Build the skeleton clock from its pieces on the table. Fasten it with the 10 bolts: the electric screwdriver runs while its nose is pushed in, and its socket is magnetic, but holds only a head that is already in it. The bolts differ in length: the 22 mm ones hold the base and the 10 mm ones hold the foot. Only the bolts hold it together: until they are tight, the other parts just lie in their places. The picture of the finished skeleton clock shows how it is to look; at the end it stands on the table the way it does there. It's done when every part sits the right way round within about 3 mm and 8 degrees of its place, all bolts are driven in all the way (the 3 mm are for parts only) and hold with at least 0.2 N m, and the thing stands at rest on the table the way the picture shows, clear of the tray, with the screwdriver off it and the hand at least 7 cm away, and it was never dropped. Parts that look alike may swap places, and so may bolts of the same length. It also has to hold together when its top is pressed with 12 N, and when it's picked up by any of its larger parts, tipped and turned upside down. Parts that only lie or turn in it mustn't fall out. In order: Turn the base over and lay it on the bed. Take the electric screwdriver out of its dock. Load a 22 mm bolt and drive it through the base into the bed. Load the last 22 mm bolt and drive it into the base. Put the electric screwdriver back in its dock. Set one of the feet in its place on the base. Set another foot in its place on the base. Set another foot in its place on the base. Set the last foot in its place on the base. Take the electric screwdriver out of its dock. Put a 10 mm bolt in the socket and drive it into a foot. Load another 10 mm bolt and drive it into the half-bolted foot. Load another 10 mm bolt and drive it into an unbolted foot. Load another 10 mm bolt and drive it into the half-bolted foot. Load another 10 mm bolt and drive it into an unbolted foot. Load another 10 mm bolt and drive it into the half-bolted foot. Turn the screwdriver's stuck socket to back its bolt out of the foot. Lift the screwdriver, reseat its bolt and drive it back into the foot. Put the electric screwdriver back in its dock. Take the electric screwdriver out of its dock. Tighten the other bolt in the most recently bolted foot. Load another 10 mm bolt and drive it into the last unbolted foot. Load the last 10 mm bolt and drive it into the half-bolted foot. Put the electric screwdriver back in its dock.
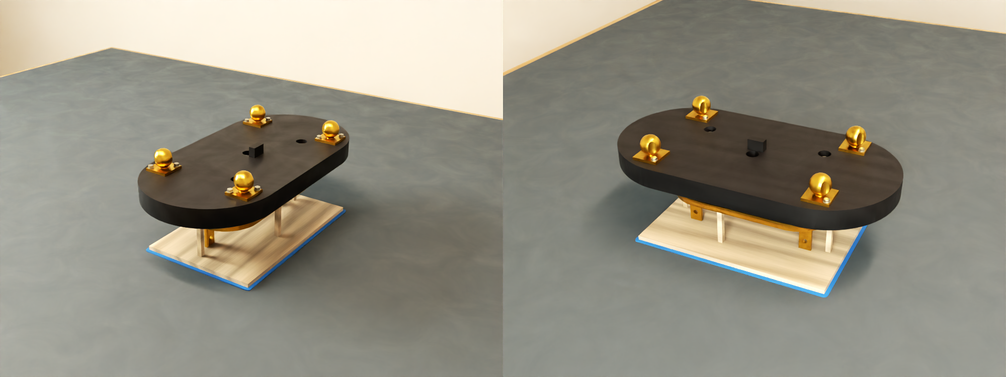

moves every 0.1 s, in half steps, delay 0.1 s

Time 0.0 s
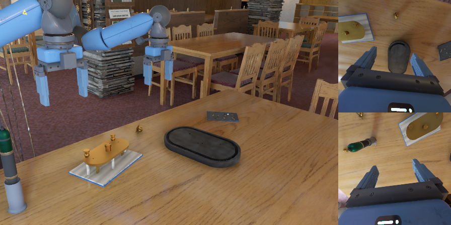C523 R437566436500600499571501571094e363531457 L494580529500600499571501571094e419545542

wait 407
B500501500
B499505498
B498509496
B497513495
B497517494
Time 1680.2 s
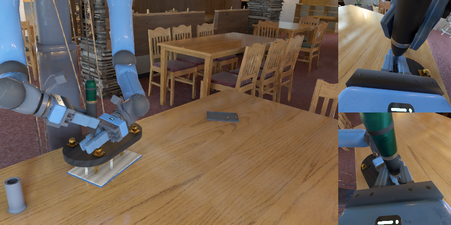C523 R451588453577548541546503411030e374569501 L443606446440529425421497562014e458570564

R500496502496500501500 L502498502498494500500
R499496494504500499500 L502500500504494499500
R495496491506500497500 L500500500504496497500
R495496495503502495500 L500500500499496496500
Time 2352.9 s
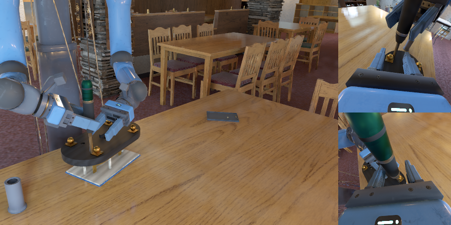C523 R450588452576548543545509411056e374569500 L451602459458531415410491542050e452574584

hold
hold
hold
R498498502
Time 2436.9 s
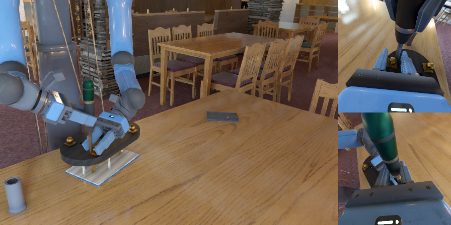C523 R449586453575550542545507411029e374569501 L446610450452541422415500552038e455572572

hold
hold
R500498502502500500500
hold
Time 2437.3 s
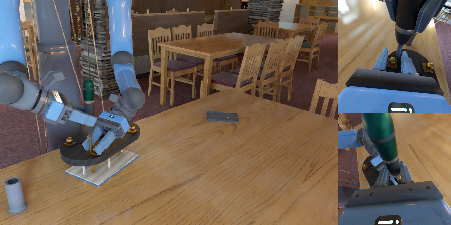C523 R449586453576550542545507411030e374569501 L446610450452541422415500552038e455572572

hold
hold
hold
hold
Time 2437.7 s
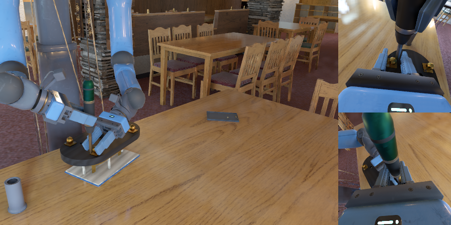C523 R449586453576550541545507411029e374570501 L446610450452541422415500552038e455572572

hold
hold
hold
hold
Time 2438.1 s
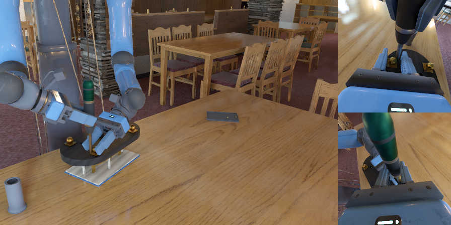C523 R449586453575551542545507411029e374569501 L447610450452541422415500552038e455572572

hold
hold
L500500500500500500492
hold
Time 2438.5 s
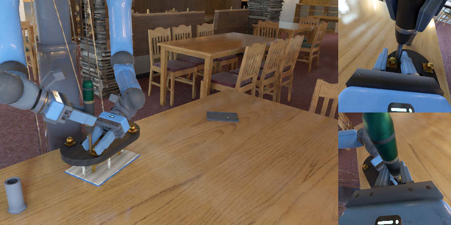C523 R449586453575551542545507411029e374569501 L446610450452541422415500552038e455572572

hold
hold
hold
hold
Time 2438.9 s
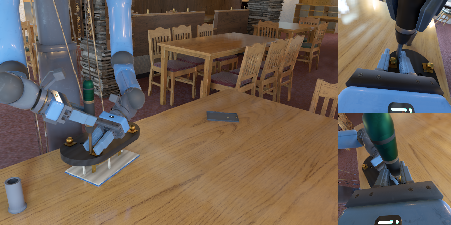C523 R449586453575550542545507411029e374569501 L446610450452541422415500552030e455572572

hold
hold
hold
hold
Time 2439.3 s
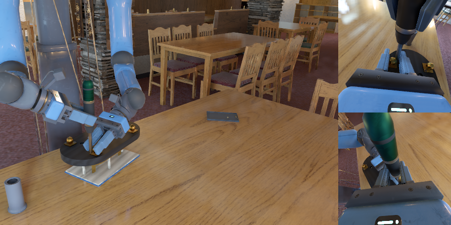C523 R449586453576551542545506411030e374569501 L446610450452541422415500552030e455572572

L500500502500500502470
hold
hold
hold
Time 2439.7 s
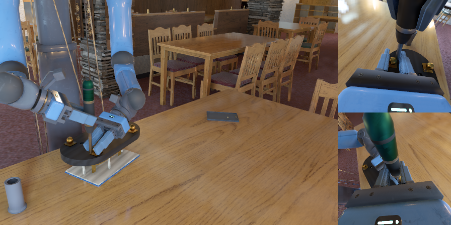C523 R449586453576550542545507411030e374569501 L446610451452541422415499552026e455572572

hold
L500498500500498498500
hold
hold
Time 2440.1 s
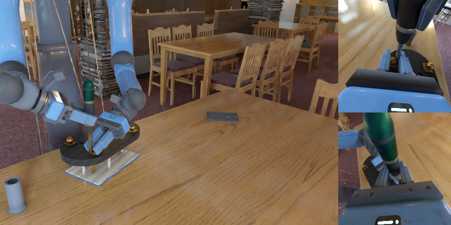C523 R449586453575550542545507411030e374569501 L447610451451541423415498553025e455572572

hold
hold
hold
hold
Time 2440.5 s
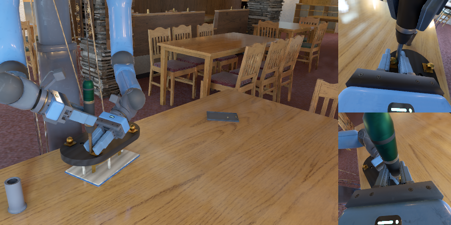C523 R449586453575550542545507411030e374569501 L446610450452541423415499552026e455572572

hold
R499502504500500500500
R499502504
hold
